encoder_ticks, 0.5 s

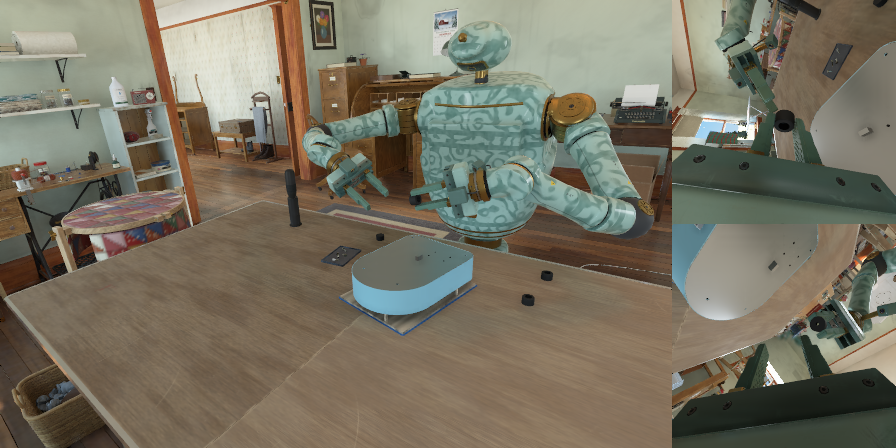R joints 90 49 -80 100 136 -47 -6, 559 -72 243, 18 88 -45, -81 39 43, 46. L joints 52 35 -38 112 104 -58 -101, 523 25 244, 25 -93 -28, -12 25 -96, 26. Torso joints 253. Base. Camera 1293 436 535, -70 -61 -37, -63 77 -8
3068,2602,1139,3184,3593,1517,1976,46,2645,2443,1610,3318,3230,1391,902,26,253,0,0,2048

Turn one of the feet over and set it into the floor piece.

3185,2629,1007,3216,3538,1433,2273,46,2797,2431,1454,3388,3087,1213,1172,0,253,0,0,2048
